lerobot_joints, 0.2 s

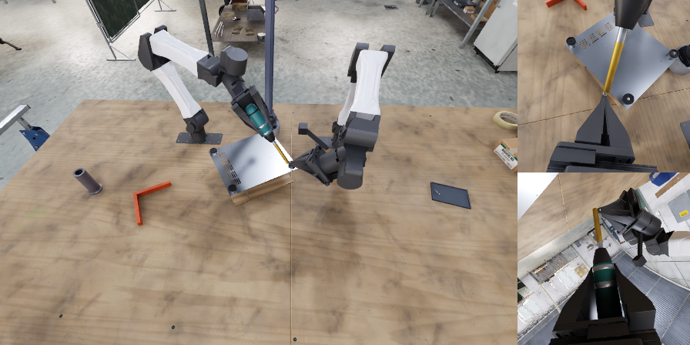R joints 64 -26 128 3 120 34, 279 9 252, 81 54 -23, -41 81 43, 33. L joints 12 10 101 71 47 78, 326 94 166, -16 -67 -73, -93 35 -12, 0. Camera 806 51 719, -62 -8 -78, -8 100 -4
{"right_j1.pos": 64.3, "right_j2.pos": -25.6, "right_j3.pos": 127.7, "right_j4.pos": 3.4, "right_j5.pos": 119.8, "right_j6.pos": 33.9, "right_grip.pos": 44, "left_j1.pos": 11.5, "left_j2.pos": 10.0, "left_j3.pos": 101.0, "left_j4.pos": 70.7, "left_j5.pos": 46.5, "left_j6.pos": 77.6, "left_grip.pos": 0}

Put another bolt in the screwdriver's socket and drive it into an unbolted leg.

{"right_j1.pos": 64.3, "right_j2.pos": -25.6, "right_j3.pos": 127.7, "right_j4.pos": 3.4, "right_j5.pos": 119.8, "right_j6.pos": 33.9, "right_grip.pos": 31, "left_j1.pos": 11.5, "left_j2.pos": 10.0, "left_j3.pos": 101.0, "left_j4.pos": 70.7, "left_j5.pos": 46.5, "left_j6.pos": 77.6, "left_grip.pos": 0}
